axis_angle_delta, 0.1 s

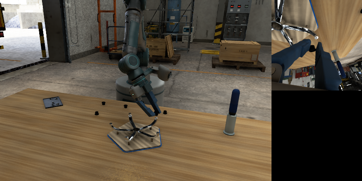R 519 234 853, 4 55 -83, -79 53 31, 19. Base. Camera 1384 407 1265, -90 -28 -34, -31 95 1

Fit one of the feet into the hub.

position: -0.1 0.0 -0.1; gripper: 0.0
base: 0.0 0.0 0.0
